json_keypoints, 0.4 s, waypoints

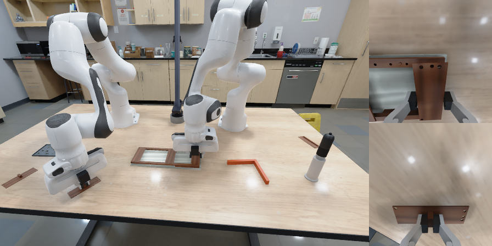R 600 -295 16, 0 0 -100, -81 59 0, 7. L 408 134 30, -8 4 -100, 1 100 4, 38. Camera 1050 144 532, -88 -8 -46, -9 100 -1
{"right": {"points": [599.9, -294.8, 136.0, 610.7, -302.6, 16.0, 589.1, -287.0, 16.0]}, "left": {"points": [417.4, 129.4, 150.0, 408.5, 163.1, 31.6, 407.7, 105.4, 29.3]}}

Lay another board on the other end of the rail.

{"right": {"points": [599.8, -294.8, 135.8, 608.0, -300.7, 15.8, 591.7, -288.9, 15.8]}, "left": {"points": [415.3, 129.5, 149.0, 410.0, 160.8, 30.2, 409.3, 107.8, 28.2]}}
